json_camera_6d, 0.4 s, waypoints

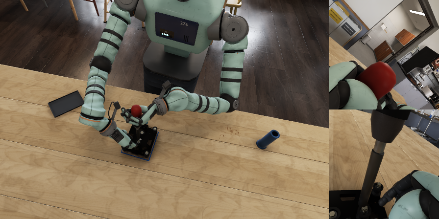R -128 128 763, 28 28 92, 59 70 -40, 14, tips 12 21 105, 13 58 105, 5 37 58. L -137 8 615, -98 -19 -9, 14 -88 45, 0, tips 13 -48 96, 16 -30 99, 4 -31 98. Base. Camera 1554, 7 -54 -84
{"right": {"position": [-0.128, 0.128, 0.763], "rotation": [0.755, -0.655, -0.034, 0.592, 0.702, -0.397], "gripper": 0.014, "thumb": [0.012, 0.021, 0.105], "index": [0.013, 0.058, 0.105], "middle": [0.005, 0.037, 0.058]}, "left": {"position": [-0.137, 0.008, 0.615], "rotation": [0.163, -0.427, -0.889, 0.135, -0.883, 0.449], "gripper": 0.000, "thumb": [0.013, -0.048, 0.096], "index": [0.016, -0.030, 0.099], "middle": [0.004, -0.031, 0.098]}, "base": [0.000, 0.000, 0.000]}

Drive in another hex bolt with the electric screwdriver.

{"right": {"position": [-0.130, 0.134, 0.759], "rotation": [0.776, -0.629, -0.049, 0.557, 0.720, -0.415], "gripper": 0.014, "thumb": [0.012, 0.021, 0.105], "index": [0.013, 0.058, 0.105], "middle": [0.005, 0.037, 0.062]}, "left": {"position": [-0.139, 0.014, 0.610], "rotation": [0.159, -0.428, -0.890, 0.133, -0.883, 0.449], "gripper": 0.000, "thumb": [0.021, -0.065, 0.085], "index": [0.014, -0.016, 0.089], "middle": [0.004, -0.031, 0.097]}, "base": [0.000, 0.000, 0.000]}
